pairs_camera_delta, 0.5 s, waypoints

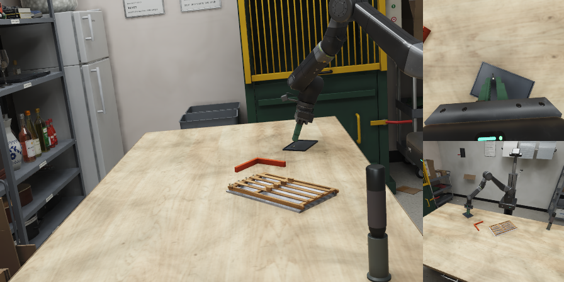R 339 -13 2070, -24 94 26, 10 -24 97, 11. Base. Camera 1312, -11 -97 -24

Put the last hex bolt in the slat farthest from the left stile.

position x=-2 y=+25 z=+6 rotation rx=-0.1 ry=-0.1 rz=+0.0 | base forward=+0 left=+0 turn_left=+0.0
